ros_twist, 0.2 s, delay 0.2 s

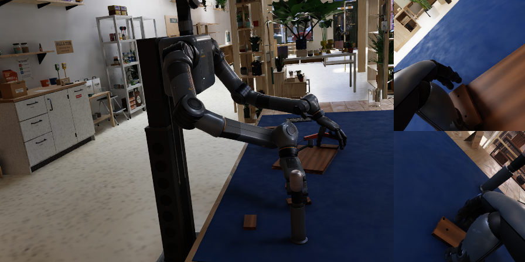R 510 -403 22, 0 0 -100, 23 -97 0, 46, tips 17 15 124, 26 78 125, 6 78 124, -13 40 67. L 643 134 29, -2 -1 -100, -96 27 2, 90, tips 17 6 124, 28 -100 125, 6 -100 125, -13 -41 67. Base. Camera 549 -1536 576, -30 92 -25, 95 28 -11

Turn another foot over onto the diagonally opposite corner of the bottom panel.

right_twist: {linear: {x: 0.000, y: -0.001, z: -0.020}, angular: {x: 0.00, y: 0.00, z: 0.00}}
right_gripper: {position: 0.046}
right_thumb: {thumb_x: 0.000, thumb_y: 0.000, thumb_z: 0.000}
right_index: {index_x: 0.000, index_y: 0.000, index_z: 0.000}
right_middle: {middle_x: 0.000, middle_y: 0.000, middle_z: 0.000}
right_ring: {ring_x: 0.000, ring_y: 0.000, ring_z: 0.000}
left_twist: {linear: {x: 0.000, y: 0.000, z: 0.000}, angular: {x: 0.00, y: 0.00, z: 0.00}}
left_gripper: {position: 0.090}
left_thumb: {thumb_x: 0.000, thumb_y: 0.000, thumb_z: 0.000}
left_index: {index_x: 0.000, index_y: 0.000, index_z: 0.000}
left_middle: {middle_x: 0.000, middle_y: 0.000, middle_z: 0.000}
left_ring: {ring_x: 0.000, ring_y: 0.000, ring_z: 0.000}
cmd_vel: {linear: {x: 0.000, y: 0.000}, angular: {z: 0.00}}
